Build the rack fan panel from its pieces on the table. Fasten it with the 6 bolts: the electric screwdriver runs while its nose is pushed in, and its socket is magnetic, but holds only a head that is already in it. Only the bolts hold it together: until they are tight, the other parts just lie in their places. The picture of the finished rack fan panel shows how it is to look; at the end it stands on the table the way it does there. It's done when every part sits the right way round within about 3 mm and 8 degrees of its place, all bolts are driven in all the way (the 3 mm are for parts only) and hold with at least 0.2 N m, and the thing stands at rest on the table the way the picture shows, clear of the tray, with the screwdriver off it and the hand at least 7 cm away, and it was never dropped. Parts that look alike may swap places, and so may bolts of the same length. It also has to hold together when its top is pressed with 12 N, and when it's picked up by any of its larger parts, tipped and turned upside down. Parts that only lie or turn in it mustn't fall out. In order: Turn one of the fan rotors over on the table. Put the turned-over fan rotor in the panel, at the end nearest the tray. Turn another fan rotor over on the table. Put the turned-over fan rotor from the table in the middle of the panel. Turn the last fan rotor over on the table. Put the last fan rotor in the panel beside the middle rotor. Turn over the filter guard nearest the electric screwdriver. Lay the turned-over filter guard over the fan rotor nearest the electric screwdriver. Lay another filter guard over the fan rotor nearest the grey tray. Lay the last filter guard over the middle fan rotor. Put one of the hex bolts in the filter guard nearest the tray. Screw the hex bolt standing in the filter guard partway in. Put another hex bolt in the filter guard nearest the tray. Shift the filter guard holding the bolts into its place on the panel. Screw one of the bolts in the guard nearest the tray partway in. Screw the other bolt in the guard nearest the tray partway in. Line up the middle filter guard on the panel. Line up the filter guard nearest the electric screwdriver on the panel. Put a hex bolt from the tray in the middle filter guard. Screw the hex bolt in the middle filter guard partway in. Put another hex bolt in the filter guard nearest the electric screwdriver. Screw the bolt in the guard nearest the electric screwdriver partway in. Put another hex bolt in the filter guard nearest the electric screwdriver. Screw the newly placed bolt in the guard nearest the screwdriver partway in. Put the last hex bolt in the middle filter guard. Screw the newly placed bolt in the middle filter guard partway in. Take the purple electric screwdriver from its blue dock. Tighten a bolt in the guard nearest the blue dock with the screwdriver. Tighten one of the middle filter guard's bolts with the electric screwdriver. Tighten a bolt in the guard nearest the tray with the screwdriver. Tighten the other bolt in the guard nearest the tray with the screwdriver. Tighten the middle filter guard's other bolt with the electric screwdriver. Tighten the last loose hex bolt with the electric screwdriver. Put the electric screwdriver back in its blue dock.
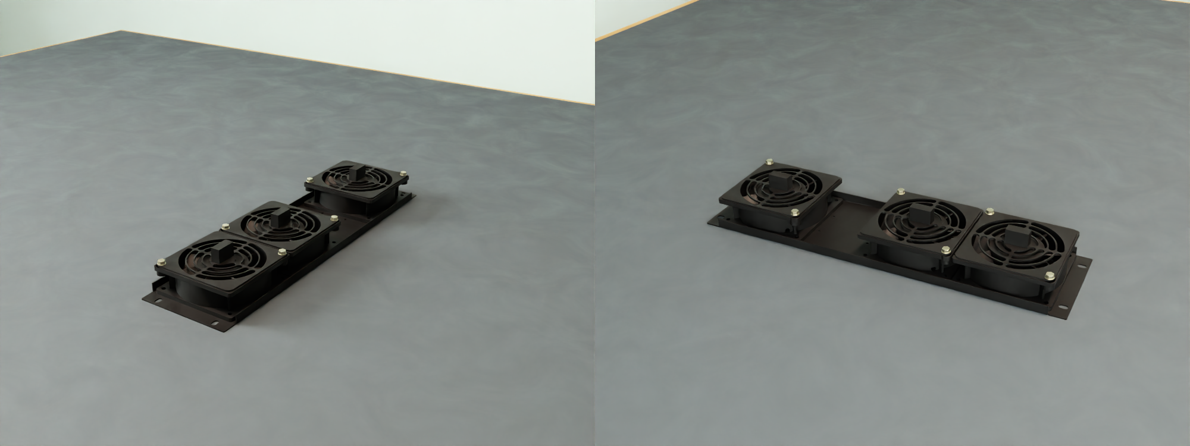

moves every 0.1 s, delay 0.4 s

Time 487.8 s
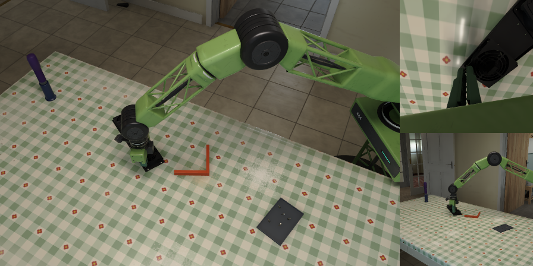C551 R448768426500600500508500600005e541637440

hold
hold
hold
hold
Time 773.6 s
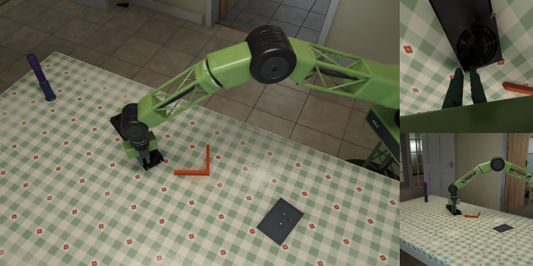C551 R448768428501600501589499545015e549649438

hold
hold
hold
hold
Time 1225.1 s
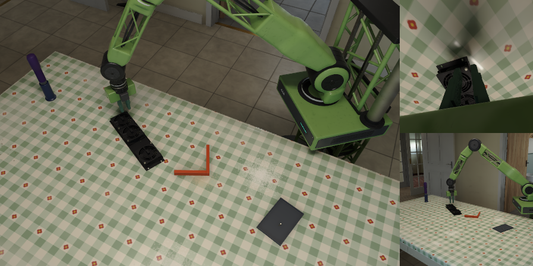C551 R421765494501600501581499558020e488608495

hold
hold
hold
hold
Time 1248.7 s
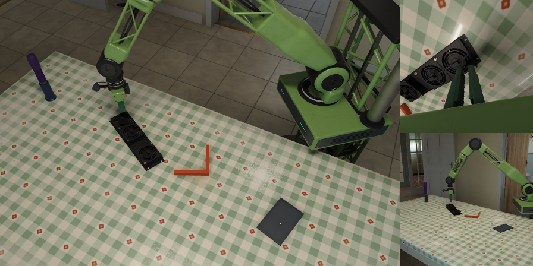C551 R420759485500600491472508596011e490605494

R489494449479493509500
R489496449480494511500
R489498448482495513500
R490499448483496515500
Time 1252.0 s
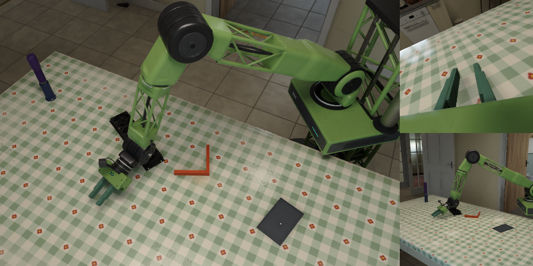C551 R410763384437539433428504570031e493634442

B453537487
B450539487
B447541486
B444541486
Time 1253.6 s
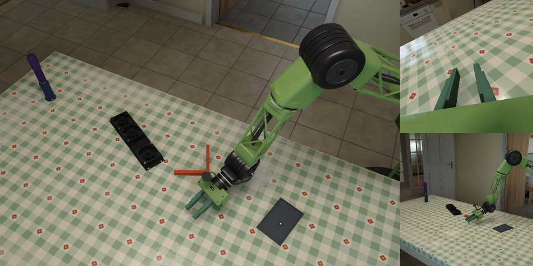C551 R494763373427539444441504580031e585634417

B446530487
B448527488
B451525489
B455523489
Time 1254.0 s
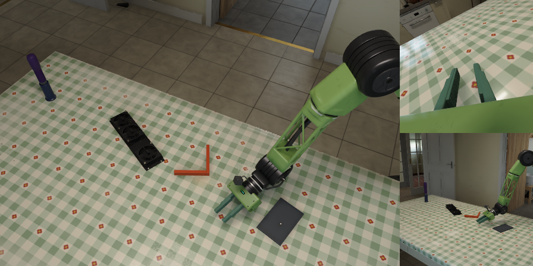C551 R518763370424539447444504583031e611634410

B458521490
R500500501 B462518491
B466516493
B471514493
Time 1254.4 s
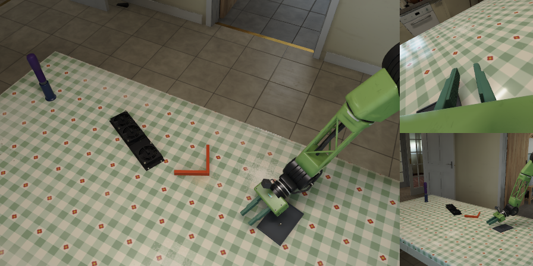C551 R538763367422538450447504585031e633634404

B476511494
B481508496
B486506497
B491505498
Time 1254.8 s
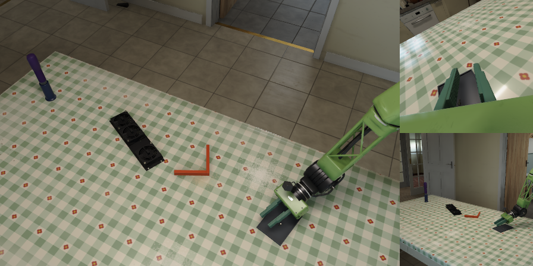C551 R552763366421539452449504586031e649634400

B496502499
hold
hold
hold
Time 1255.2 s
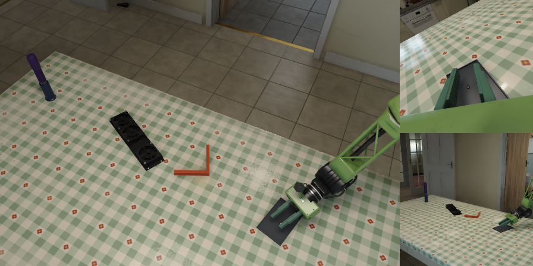C551 R561763365420539453451504587031e657634398

hold
hold
hold
hold
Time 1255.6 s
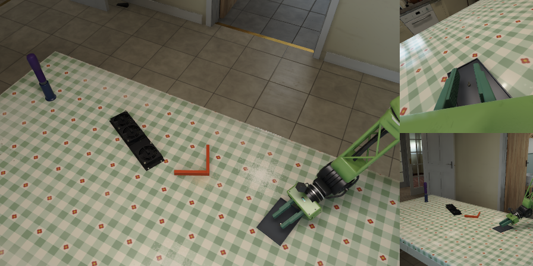C551 R562763365420539453451504587031e658634398

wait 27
R502502500500500500483
R505507501
R506510502
R506510502
R505509502
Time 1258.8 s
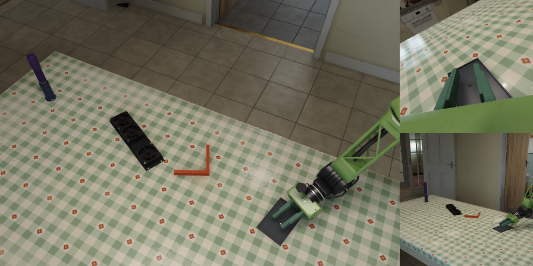C551 R562763365420539453451504587031e658634397

R502509501
R500507500
R499504500
R499502500
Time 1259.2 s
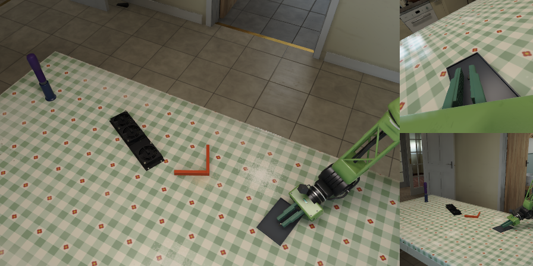C551 R565767365420539453451504587014e657636398

hold
R499503500500500500497
hold
hold
hold
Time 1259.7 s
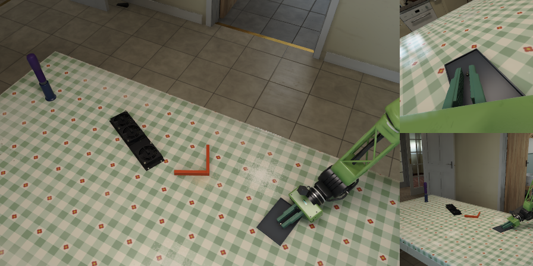C551 R565769366420538453451504587014e656638398

hold
hold
hold
hold
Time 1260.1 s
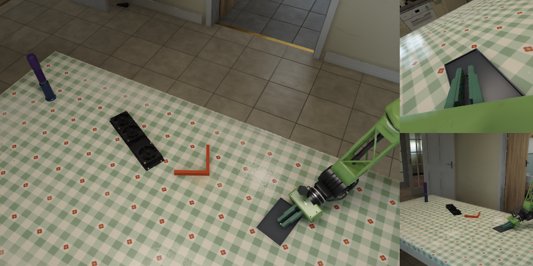C551 R565769366420538453451504587010e656638398

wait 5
R499502500500500500504
R499500500
R499499500
hold
R499500499
R499501499
R500502499500500500496
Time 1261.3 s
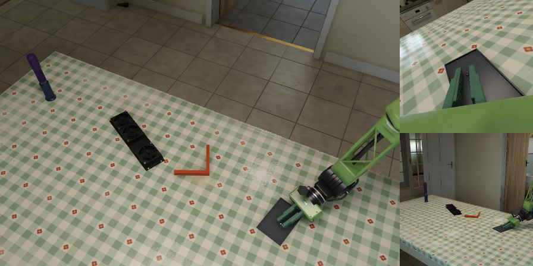C551 R565769366420538453451504587014e656638398

hold
hold
R500501500
hold
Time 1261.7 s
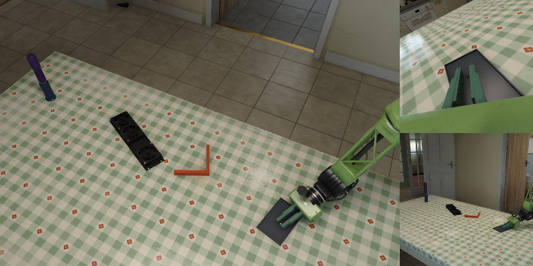C551 R565769366420538453451504587013e656638398

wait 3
R500500500500500500504
R500499500
R500498500
R501499500
R501501500
R500502500
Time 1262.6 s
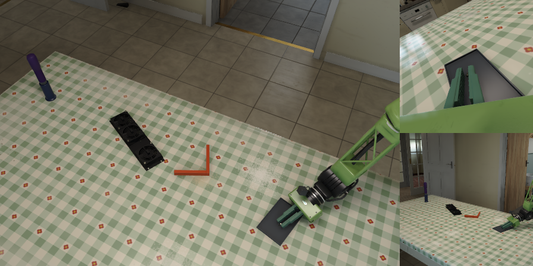C551 R565769365421539453451504587015e656638398

R500502500
hold
R500502500500500500496
hold
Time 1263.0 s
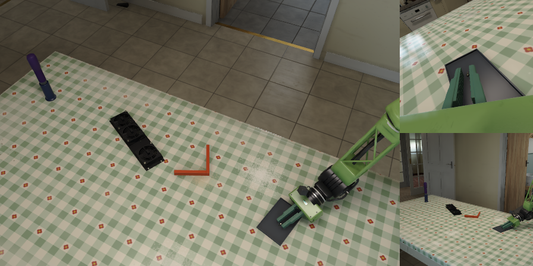C551 R565769365421539453451504587014e656638398

hold
hold
hold
hold
hold
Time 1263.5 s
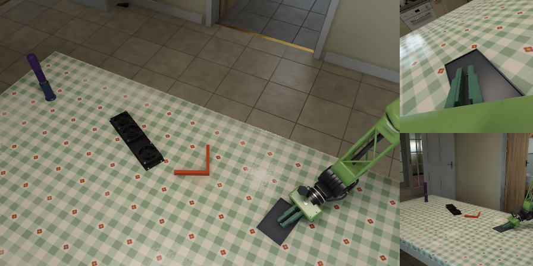C551 R565769366420539453451504587010e656638398

hold
hold
hold
hold
hold
hold
R500501500500500500490
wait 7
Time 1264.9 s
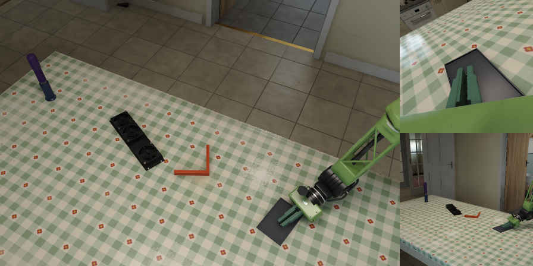C551 R565769366421539453451504587006e656638398

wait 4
R501497501
R504491505
R506487507
R505488506
R503494503
R501497502
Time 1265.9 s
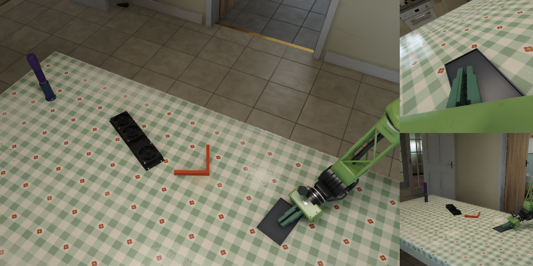C551 R565769366421539453451504587006e656637398

hold
hold
hold
hold
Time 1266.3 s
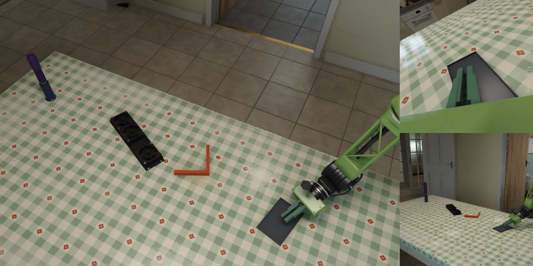C551 R567764368420539453451504587006e658633400

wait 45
R500499501504496503500
R499497503509490507500
R498496505514484511500
R498496505518480514500
R497496504520479517500
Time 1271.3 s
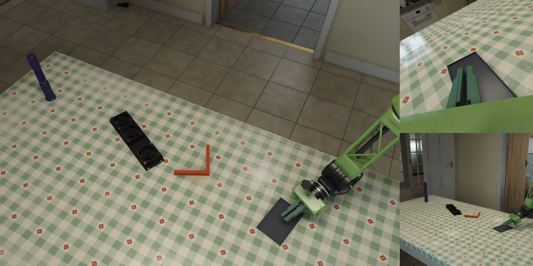C551 R567764368421539453450503587006e658633400

R497496505520478518500
R497497506519478518500
R498498507519478518500
R498498507518478519500
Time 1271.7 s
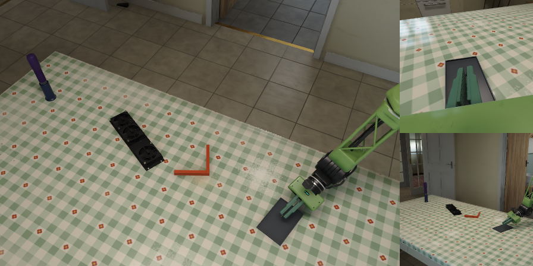C551 R567763370427537443433474569006e658634405

R498498506518478519500
R498498507517479520500
R498498507517479520500
R498499506517478520500
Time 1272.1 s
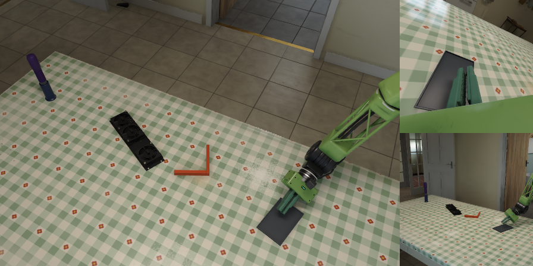C551 R566762372436537433427443538006e657635412

R498498506516478521500
R498498507516478521500
R498498507516478521500
R497498506515478521500
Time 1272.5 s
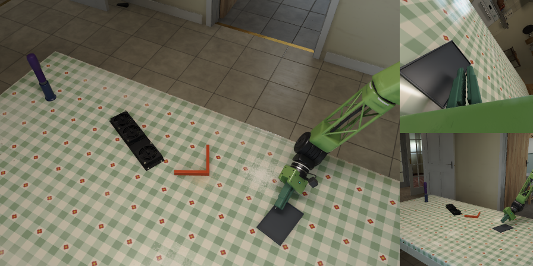C551 R565761375448539424442418498006e656637418

R497498506514478521500
R498499506514477520500
R498499506515477520500
R498499506514477521500
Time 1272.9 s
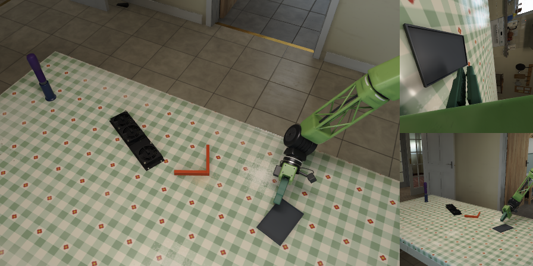C551 R564761379461544419477411462006e656639422

R499499506514477521500
R499500507514476520500
R498499506514475519500
R498500506513475519500
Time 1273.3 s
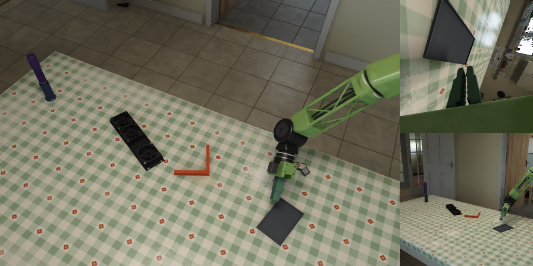C551 R563760382475553419526423441006e655641423

R498500506513475518500
R498500507512474518500
R499499507512473517500
R498500507512473517500
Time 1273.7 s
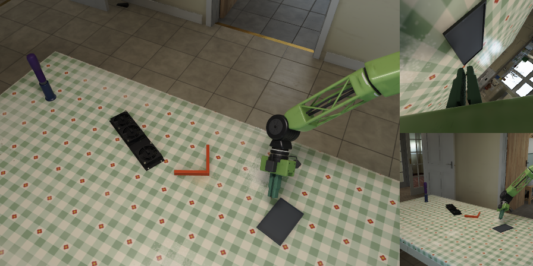C551 R561760385487564424567449445006e655641423

R497500507513473516500
R497501508513472515500
R498500508512471515500
R498500508512471514500
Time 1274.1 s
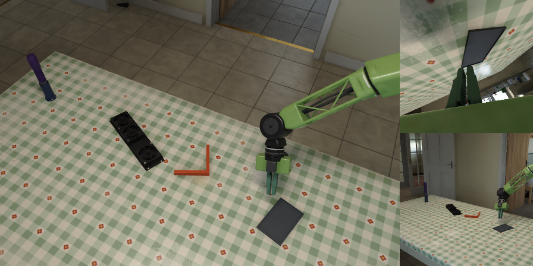C551 R560760388497575434593479471006e654642421

R497500508512471512500
R497501507512470511500
R497501508512470510500
R497500508512469509500
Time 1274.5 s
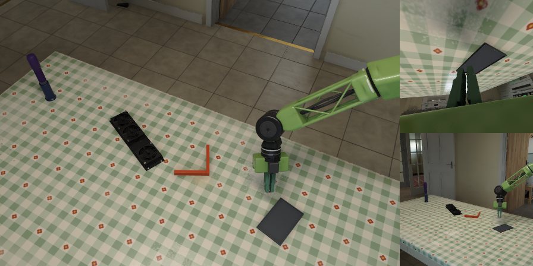C551 R559760391503586448599503512006e654642417

R496501507512469508500
R496502507512469507500
R497501508511469505500
R498501507510472504500
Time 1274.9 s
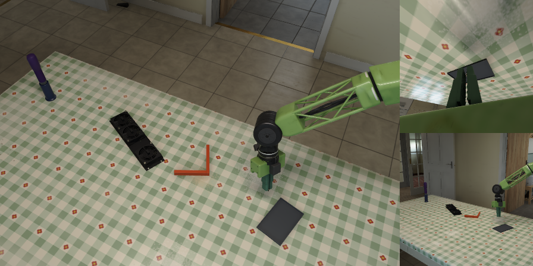C551 R557759394508594467583512555006e653643412

R498501505509477503500
R499500504507484501500
R499500503504490500500
R500501502502495500500
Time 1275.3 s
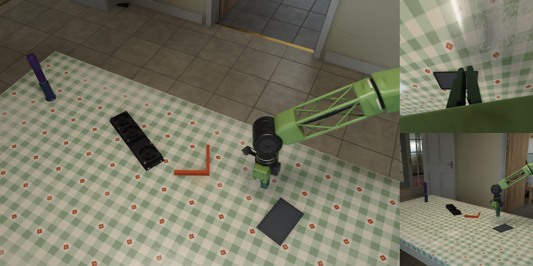C551 R556760397510599487548507588006e653644406

R500500500
hold
hold
hold
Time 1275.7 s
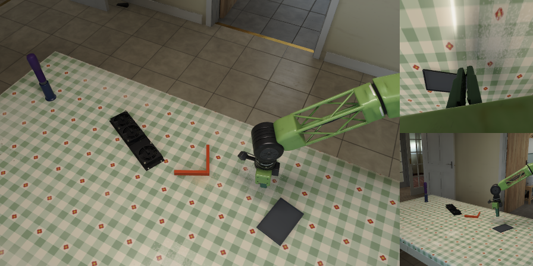C551 R555760398510599497528500596006e653644403

hold
B502499500
B507497500
B515494499
B522490499
B529487499
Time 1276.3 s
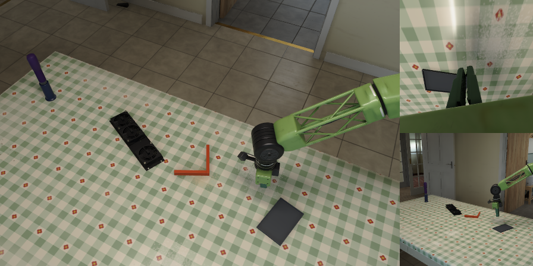C551 R555760398510599498527499596006e653644402

B536485498
B542482498
B547479498
B552477498
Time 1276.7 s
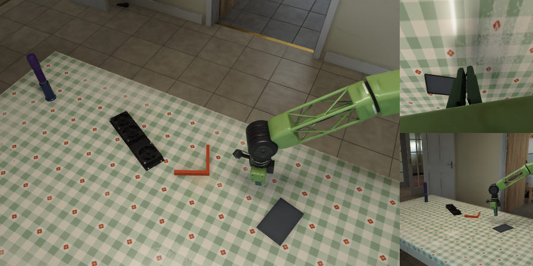C551 R551760400510600498527499596006e647644406

B556475497
B560474497
B563473497
B565472497
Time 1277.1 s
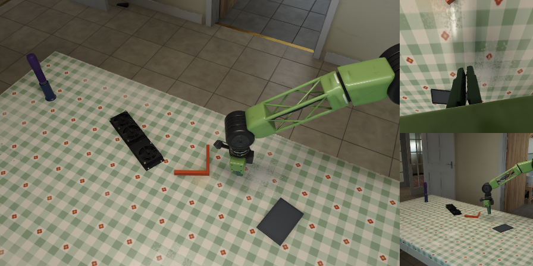C551 R536760410510599498528499596006e630644415

B566472497
B566472497
B566472497
B565473497
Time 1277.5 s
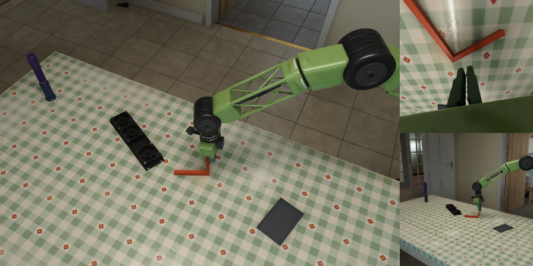C551 R508760427510599498529499596006e606644430

B563474497
B559476497
B556477498
B551479498
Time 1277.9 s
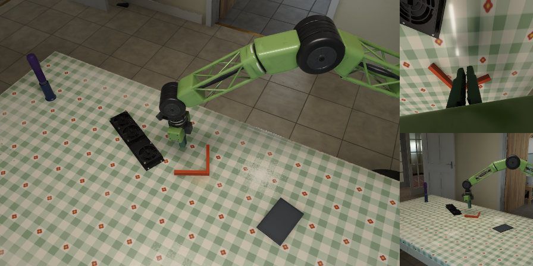C551 R481760444510599498530499596006e578644446

B547481498
B541484498
B535486498
B528489499
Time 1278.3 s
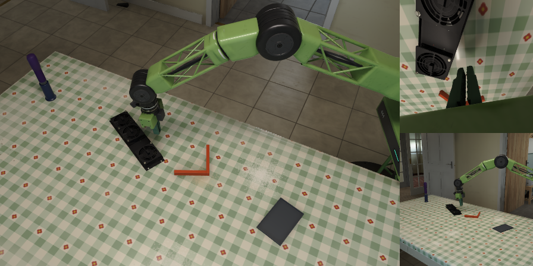C551 R456760459510599498530499595006e553644460

R501499501500500501500 B521492499
R500500499 B513494499
B506497500
R500500500
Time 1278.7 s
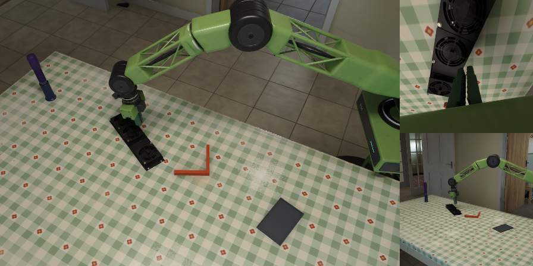C551 R439760469510599497531499595006e536645470

hold
hold
hold
hold
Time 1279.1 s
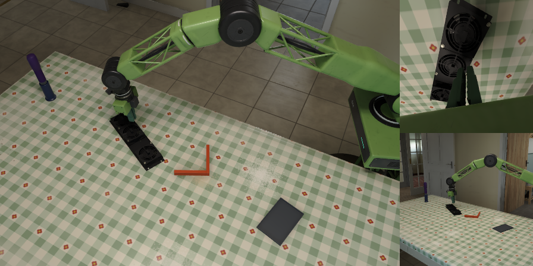C551 R433760474509600497531500595006e530644474

hold
hold
hold
hold
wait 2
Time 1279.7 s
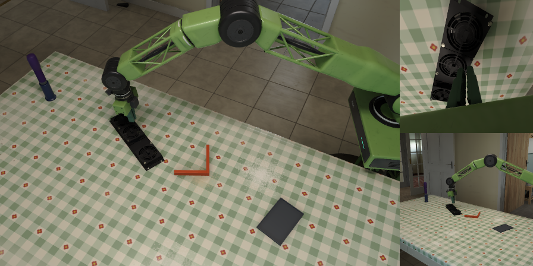C551 R433760473509600497531500595006e530644474

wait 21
R498505504
R496510507
R496513509
R497512507
R499509505
R500508502
hold
hold
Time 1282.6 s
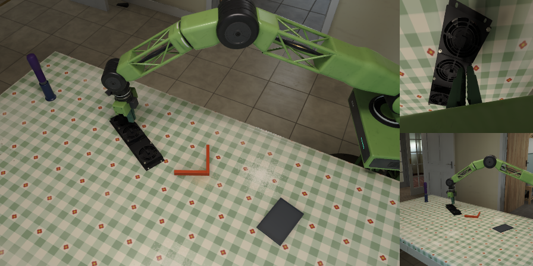C551 R432763476509600497531500595006e529647475

hold
hold
hold
hold
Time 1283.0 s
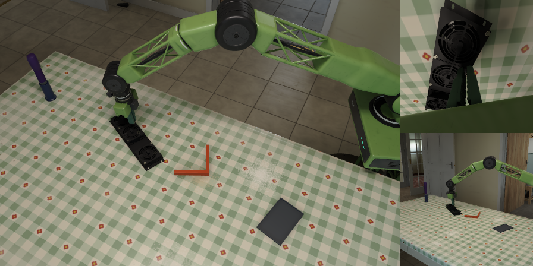C551 R431767477509600497531500595006e528649476

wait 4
R499501501
hold
R499502501
hold
R500502500
hold
R500502499
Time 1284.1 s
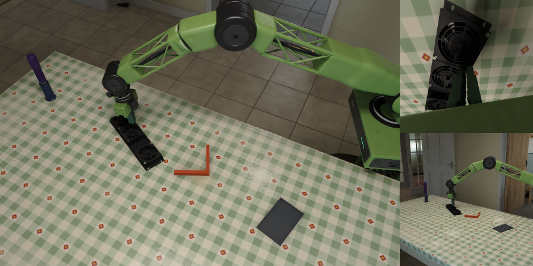C551 R431767477509600497531500595006e528650476

hold
hold
hold
hold
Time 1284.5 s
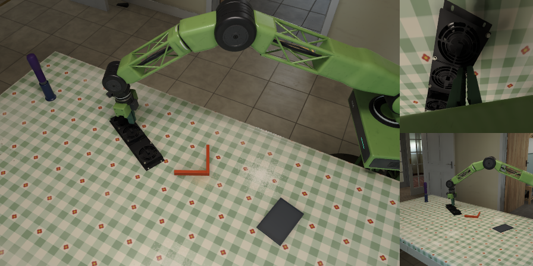C551 R431767477509600497531500595006e528650476

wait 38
R500501501
R500502501
R500502501
R501502500
hold
hold
